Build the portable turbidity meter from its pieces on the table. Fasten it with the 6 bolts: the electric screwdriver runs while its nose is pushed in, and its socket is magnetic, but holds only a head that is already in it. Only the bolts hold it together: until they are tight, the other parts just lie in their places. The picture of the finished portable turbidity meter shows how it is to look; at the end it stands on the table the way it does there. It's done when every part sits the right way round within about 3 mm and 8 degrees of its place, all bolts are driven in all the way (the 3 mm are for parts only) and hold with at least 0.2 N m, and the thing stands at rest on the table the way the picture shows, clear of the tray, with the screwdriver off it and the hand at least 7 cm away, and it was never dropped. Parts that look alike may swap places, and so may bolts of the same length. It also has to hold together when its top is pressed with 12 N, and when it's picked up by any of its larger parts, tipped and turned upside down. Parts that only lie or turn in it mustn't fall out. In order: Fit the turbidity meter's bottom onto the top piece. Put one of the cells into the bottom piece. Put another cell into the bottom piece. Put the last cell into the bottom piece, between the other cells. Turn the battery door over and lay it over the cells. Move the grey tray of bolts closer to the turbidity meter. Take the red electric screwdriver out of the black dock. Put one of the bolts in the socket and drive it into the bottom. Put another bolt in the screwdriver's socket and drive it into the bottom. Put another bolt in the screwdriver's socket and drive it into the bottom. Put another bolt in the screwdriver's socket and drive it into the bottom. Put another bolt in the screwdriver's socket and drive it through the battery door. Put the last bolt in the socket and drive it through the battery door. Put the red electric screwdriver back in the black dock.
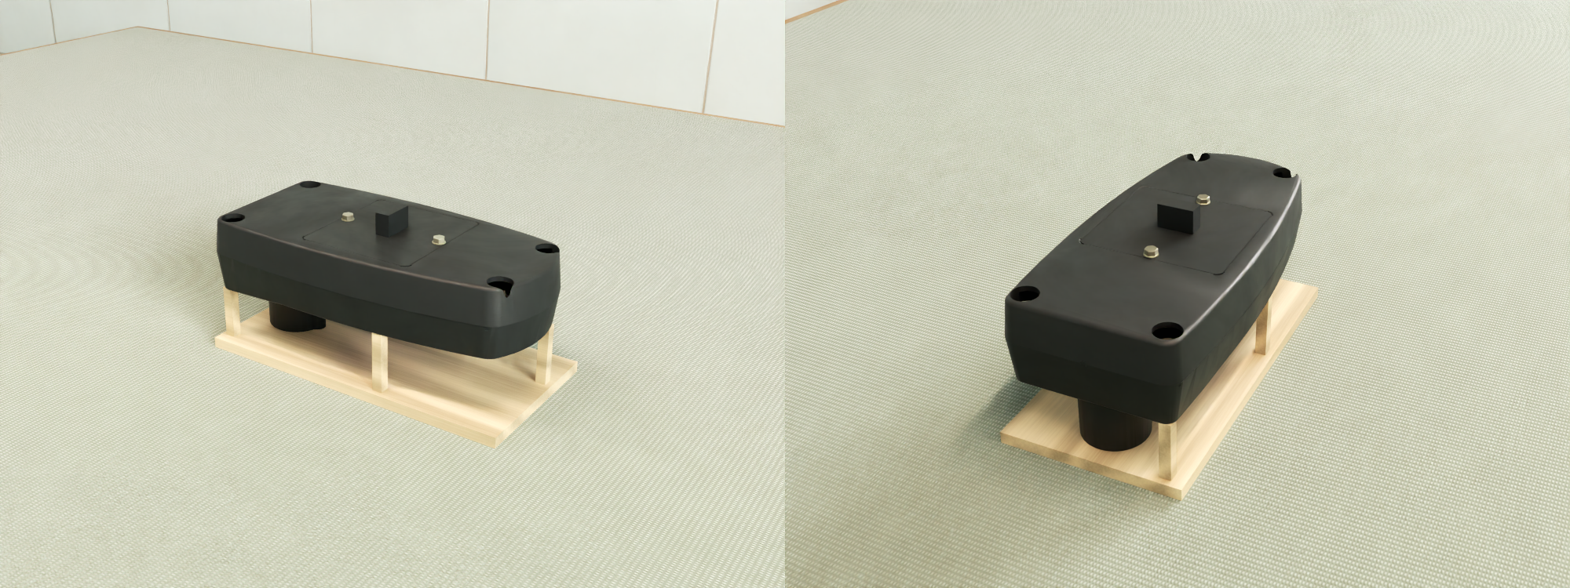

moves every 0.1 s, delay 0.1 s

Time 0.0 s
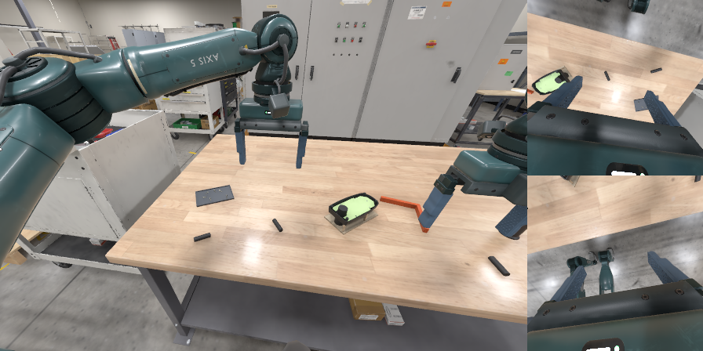C533 R580564304499600502599501485110e613493239 L503551341500600497401501513110e434513314 E508534

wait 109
E499500
E484500
E456500
E421500
E393500
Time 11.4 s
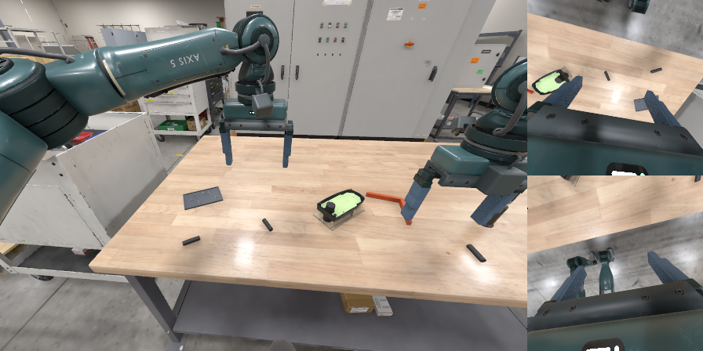C533 R572564312499600502600501495110e611493250 L492551341501600497400501503110e425513307 E502534

E379500
E383500
E405500
E439500
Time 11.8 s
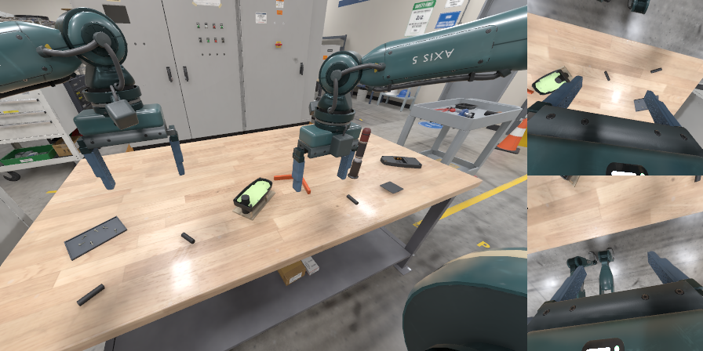C533 R523564338498600501590501544110e587493302 L439551325502600497411501455110e396513264 E474534

hold
hold
hold
hold
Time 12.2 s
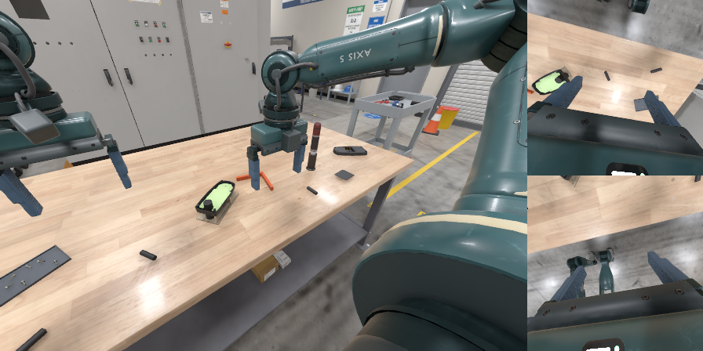C533 R506564341498600501582501557110e575493315 L425551315502600498419501442110e392513248 E465534

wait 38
E507501
E530505
E562509
E591514
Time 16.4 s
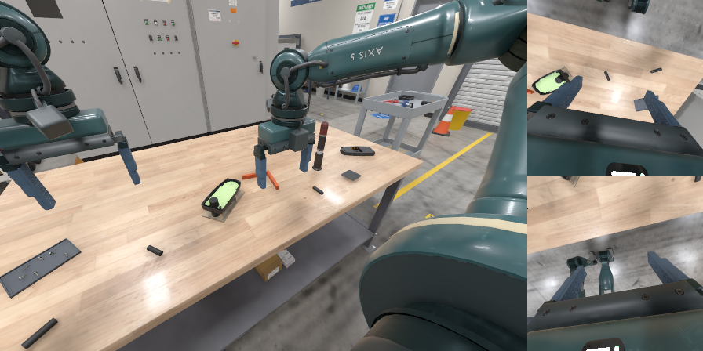C534 R513564340498600501586501551110e580493310 L430551319502600498415501447110e394513255 E469534

E607516
E603516
E580512
hold
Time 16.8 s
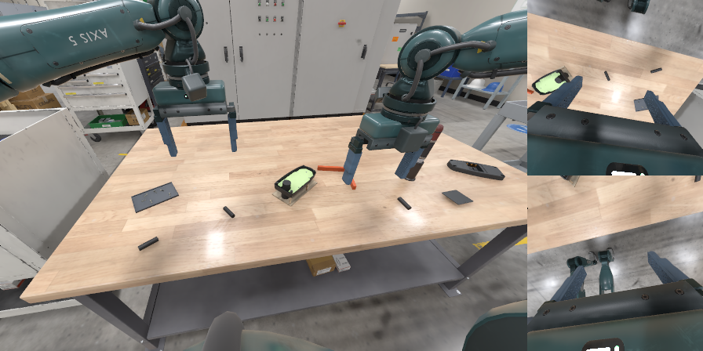C538 R558563324499600502599501511110e607491268 L475549339501600497401501487110e414512296 E494538

hold
hold
hold
hold
hold
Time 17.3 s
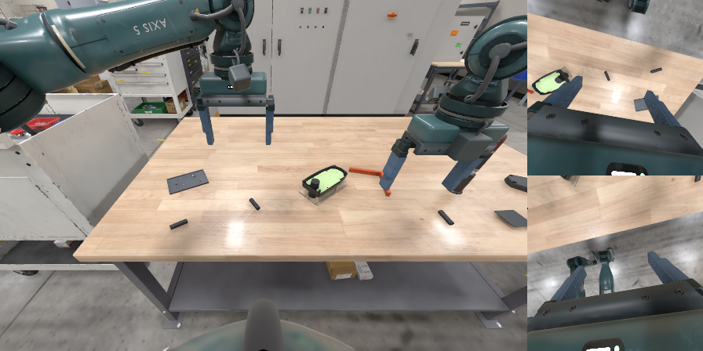C539 R568562316499600502600501499110e610491256 L487549341501600497400501499110e422511305 E500539

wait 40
B500499500
B501497500
B502494500
B502491500
B502488500
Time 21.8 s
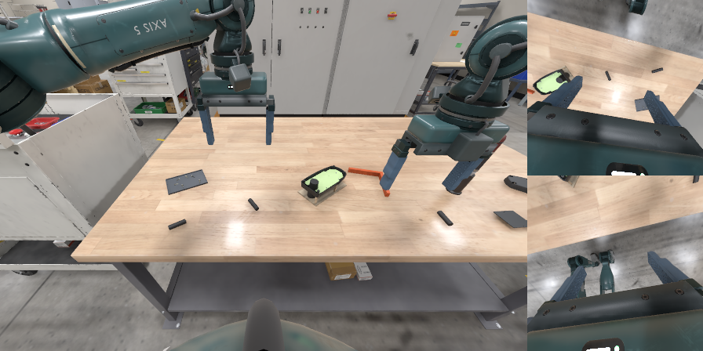C539 R569562316499600502600501499110e610491256 L487549341501600497400501499110e422511305 E500539

B503486500
B504484500
B505481500
B505479500
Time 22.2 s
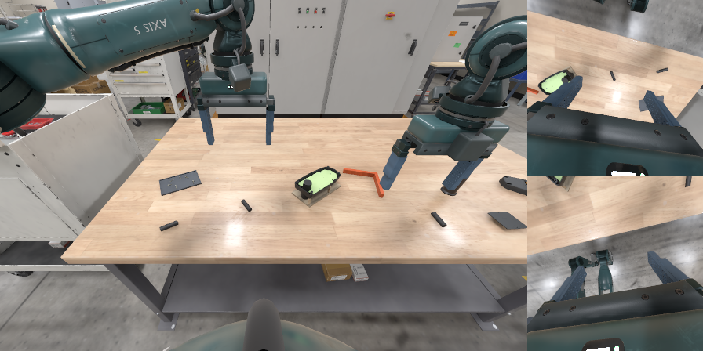C539 R569562316499600502600501499110e609491256 L487549341501600497400501499110e421511305 E500539

B506477500
B506475500
B507472500
B507470500
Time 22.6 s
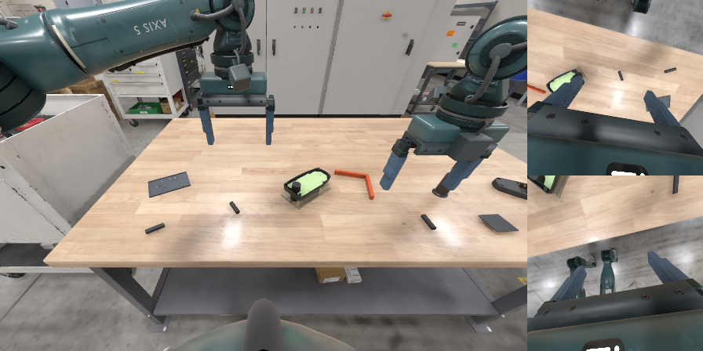C539 R569562316499600502600501499110e609491256 L487549341501600497400501499110e421511305 E500539

B507469500
B508468500
B508466500
B509465499
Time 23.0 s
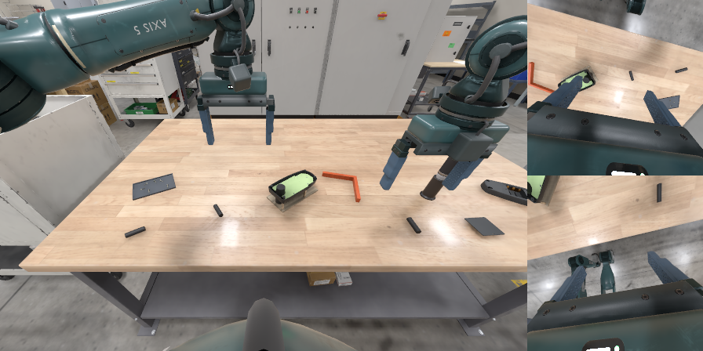C539 R569562316499600502600501499110e609491256 L487549341501600497400501499110e420511305 E500539

B509463499
B509462500
B509462500
B509462500
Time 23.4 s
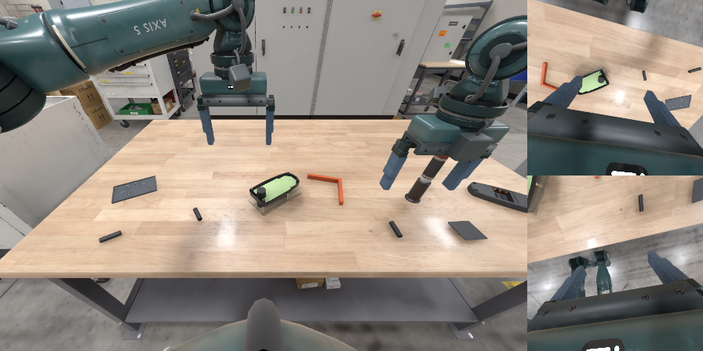C539 R568562316499600502600501499110e608491256 L487549341501600497400501499110e420511305 E500539

B510461500
B510460500
B510460500
B509460500
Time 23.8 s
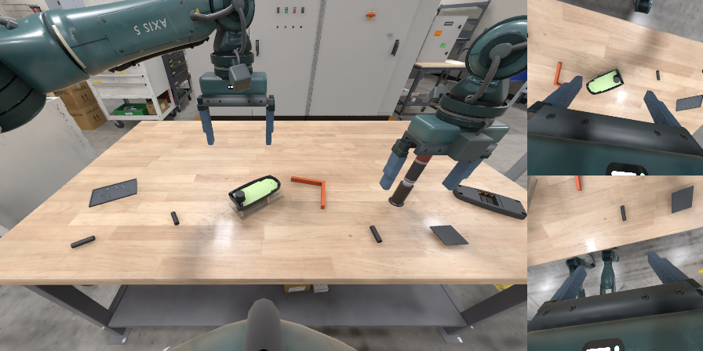C539 R568562316499600502600501499110e608491256 L487549341501600497400501499110e420511305 E500539

B509460500
B509461500
B509462500
B509463500
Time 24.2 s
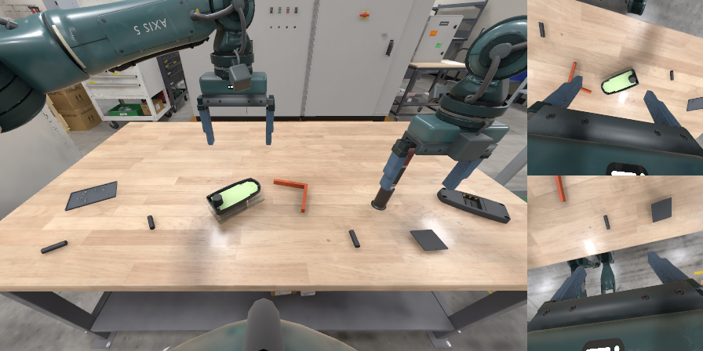C539 R568562316499600502600501499110e608491256 L487549341501600497400501499110e420511305 E500539

B509463500
B509464500
B509465500
B508467499
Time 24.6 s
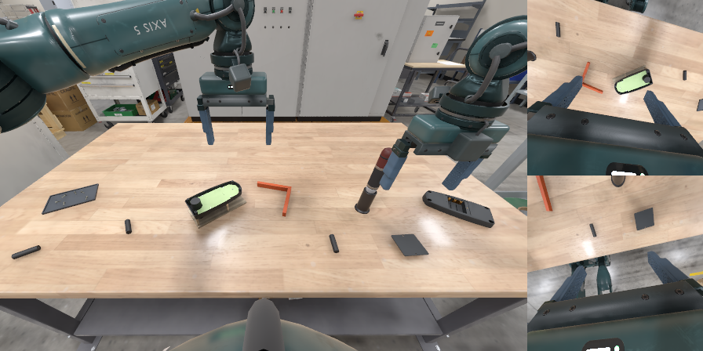C539 R568562316499600502600501499110e608491256 L487549341501600497400501499110e420511305 E500539

B507469499
B507470500
B507472500
B506474500
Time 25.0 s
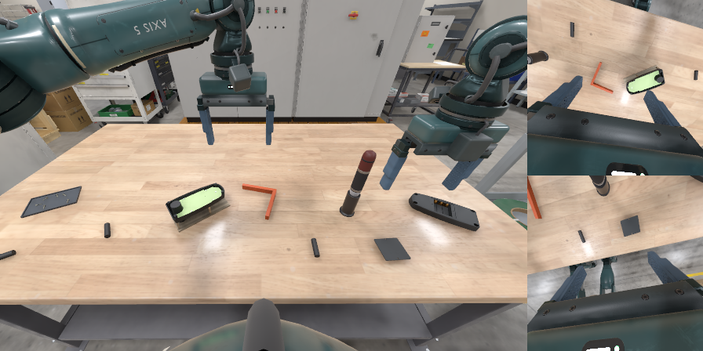C539 R568562316499600502600501499110e609491256 L487549341501600497400501499110e421511305 E500539

B506477500
B505478500
B505481500
B504483500
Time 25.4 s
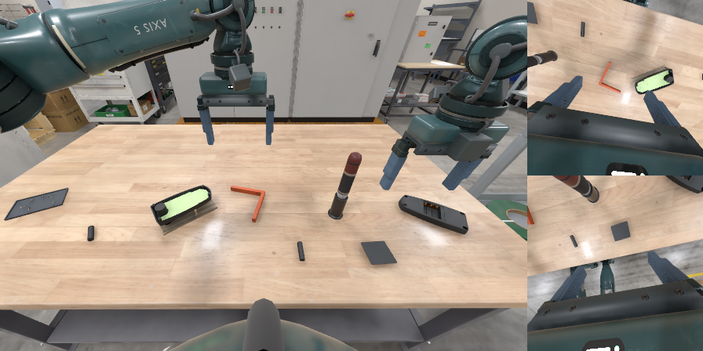C539 R568562316499600502600501499110e609491256 L487549341501600497400501499110e421511305 E500539

B504485500
B503488500
B502491500
B501493500
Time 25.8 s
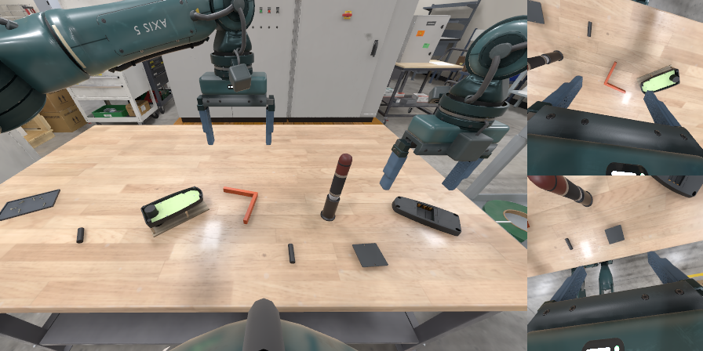C539 R568562316499600502600501499110e610491256 L487549341501600497400500499110e421511305 E500539

B501496500
hold
hold
hold
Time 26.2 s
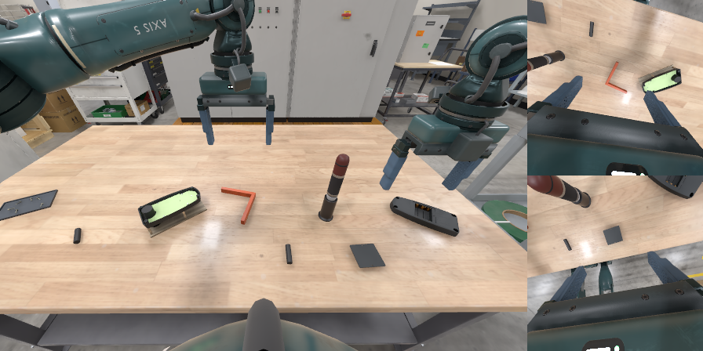C539 R568562316499600502600501499110e610491256 L487549341501600497400501499110e422511305 E500539

hold
hold
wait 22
R500499500
R500494500
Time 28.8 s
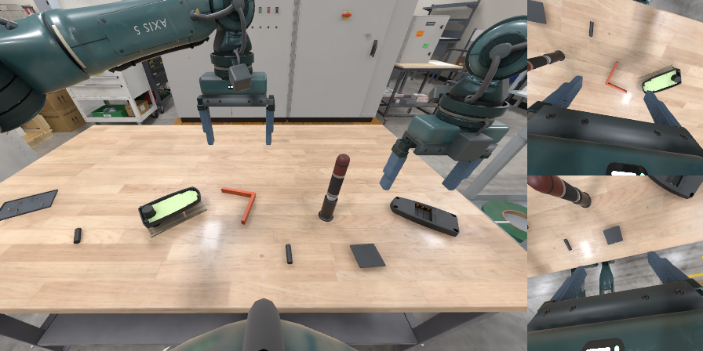C539 R568562316499600502600501499110e610491256 L487549341501600497400501499110e422511305 E500539

R500487501
R500479501
R500476501
R500480500
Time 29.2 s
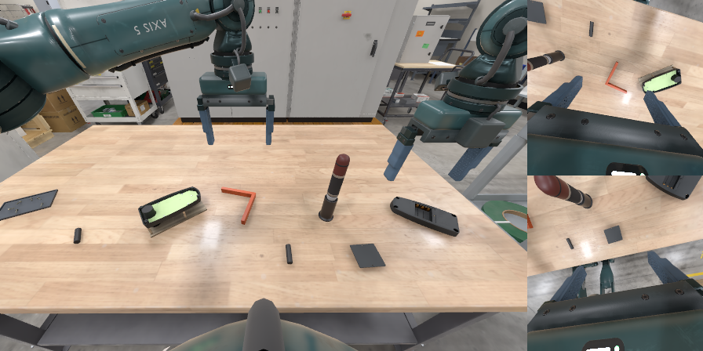C539 R569556317499600502600501500110e610490255 L487549341501600497400501499110e422511305 E500539

R500487500
R500494500
hold
hold
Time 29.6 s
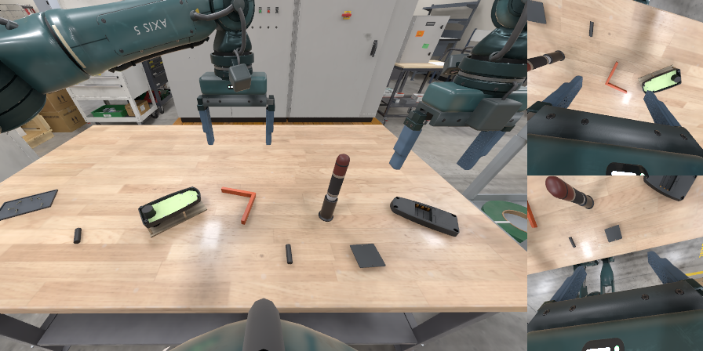C539 R569551317499600502600501499110e609489254 L487549341501600497400501499110e422511305 E500539

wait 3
R501500500
R503499501501501500500
R506497502502503501500
R509495503502505502500
R513494504503507502500e504501491
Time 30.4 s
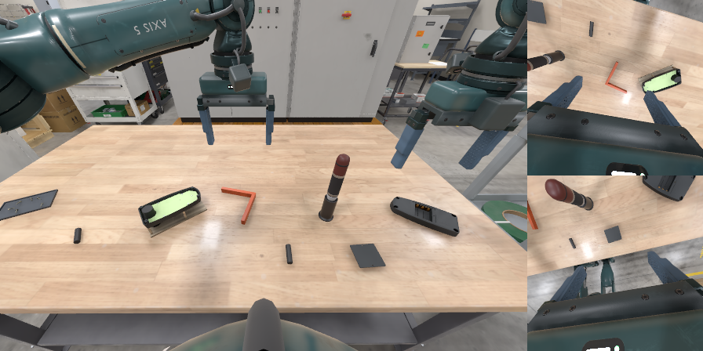C539 R570550317498600503600502498110e610489253 L487549341501600497400501499110e422511305 E500539

R516492505504508502500
R519490505505509503500
R523490505505511504500e509506485
R526490505506513504500
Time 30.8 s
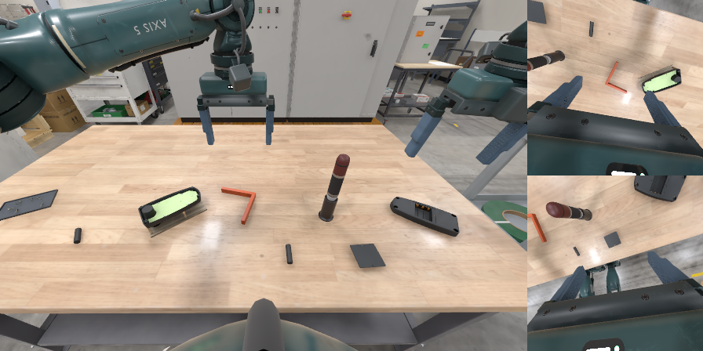C539 R576547319495599509599506486110e613491248 L487549341501600497400501499110e422511305 E500539

R529489504507514505500e510508481
R532489503507515506500
R534490503507516507500e512514481
R536492503507517508500
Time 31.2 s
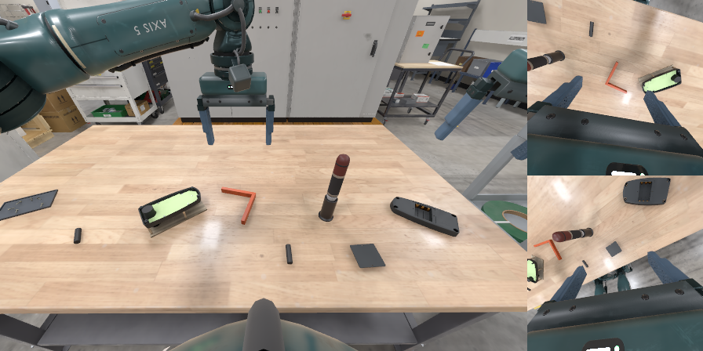C539 R589542322490597521593516467110e617495240 L487549341501600497400501499110e422511305 E500539

R537494502507518509500e512519482
R538496501506518510500
R538499501506518511500e512523484
R537503501506517512500
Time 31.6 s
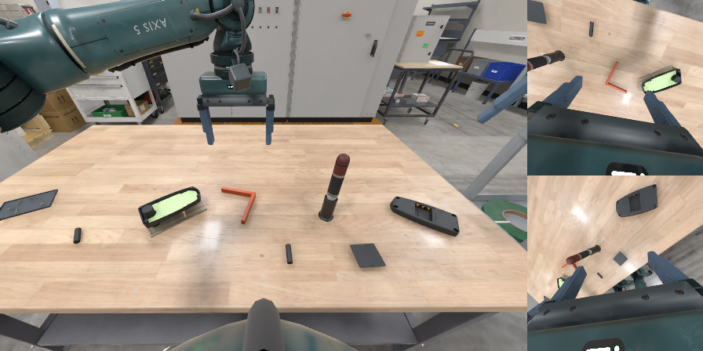C539 R604539323484593534578533446110e623503232 L487549341501600497400501499110e422511305 E500539

R535507502506517513500
R533511504505516514500
R529514507504515514500e509530498
R525516510503515514500e509532503
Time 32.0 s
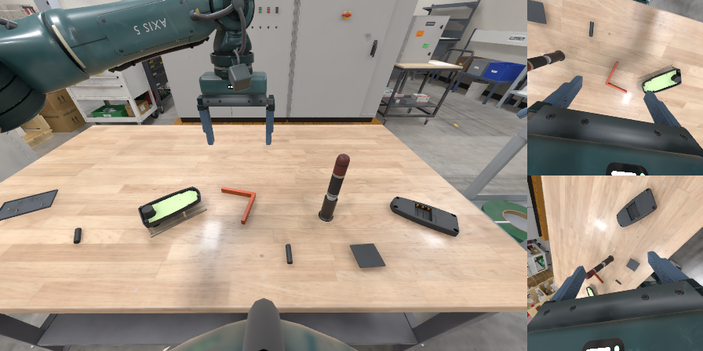C539 R620541325476585547553552433110e628516227 L487549341501600497400501499110e422511305 E500539

R520519513502514515500e508533507
R515520517502512515500e506531512
R509521521501510514500
R503520525500509513500
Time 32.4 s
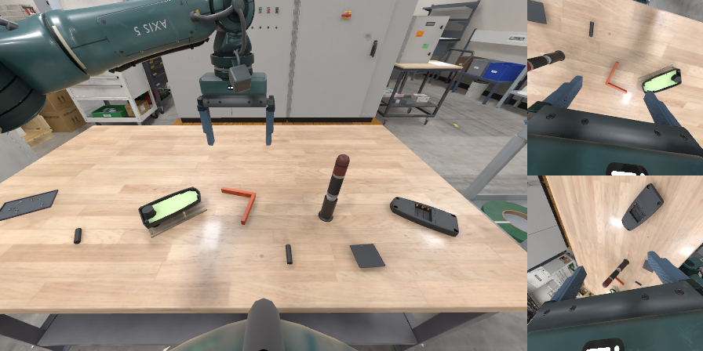C539 R629548331468576556526564427110e631530230 L487549341501600497400501499110e422511305 E500539

R498518528499508512500
R493514532499506510500e499522530
R489511534498505509500e496513531 Le500500500
R487509534496505508500
